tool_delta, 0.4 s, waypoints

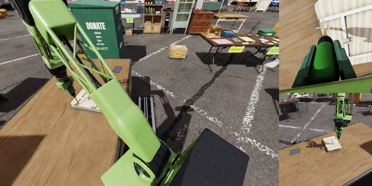R -550 608 609, 0 100 0, 20 0 98, 33. Base. Camera 790, 0 71 71, 100 0 0

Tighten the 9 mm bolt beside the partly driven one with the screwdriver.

R514482499500500499468 B500500500
